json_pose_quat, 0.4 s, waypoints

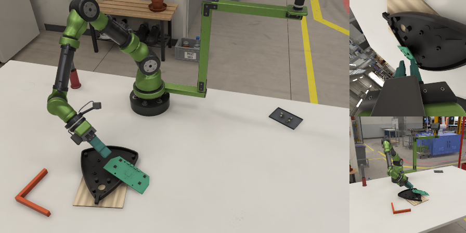R 378 -35 87, 19 73 -66, -54 -49 -69, 16. Camera 1006 356 878, -72 -18 -67, -24 97 0
{"arm": {"position": [0.378, -0.035, 0.087], "rotation": [0.410, -0.862, 0.296, 0.032], "gripper": 0.016}}

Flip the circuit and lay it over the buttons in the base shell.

{"arm": {"position": [0.372, -0.053, 0.072], "rotation": [0.541, -0.827, 0.148, -0.037]}}
